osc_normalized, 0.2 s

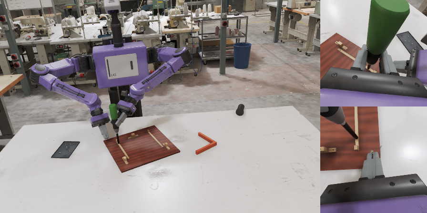R 513 -151 797, 58 21 -79, 34 -94 0, 2. L 566 -88 901, 56 -66 -50, -76 -65 0, 31. Base. Camera 1825 -63 1562, -89 15 -43, 20 98 -7

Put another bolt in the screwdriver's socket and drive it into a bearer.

[-0.001, 0.003, -0.034, 0.000, 0.000, 0.000, 1.00, -0.006, 0.000, -0.006, 0.000, 0.000, 0.000, 1.00, 0.000, 0.000, 0.000]
